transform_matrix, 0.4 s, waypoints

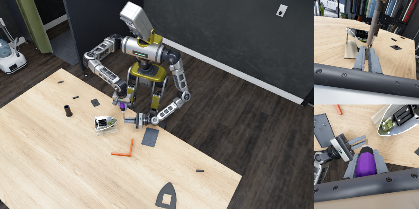R 452 17 979, -1 1 -100, 17 -98 -1, 32. L 448 29 832, 35 -94 0, -94 -35 0, 10. Base. Camera 1345 524 2222, -62 -19 -76, -35 94 5
right matrix: 0.985 0.174 -0.010 0.452 0.174 -0.985 0.006 0.017 -0.008 -0.007 -1.000 0.979; gripper: 0.032
left matrix: -0.001 -0.938 0.345 0.448 0.001 -0.345 -0.938 0.029 1.000 -0.001 0.002 0.832; gripper: 0.010
base: 0.000 0.000 0.000

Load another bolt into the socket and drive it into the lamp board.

right matrix: 0.985 0.174 -0.009 0.467 0.174 -0.985 0.005 -0.007 -0.008 -0.007 -1.000 1.016; gripper: 0.021
left matrix: 0.006 -0.942 0.337 0.446 -0.024 -0.337 -0.941 0.040 1.000 -0.002 -0.025 0.842
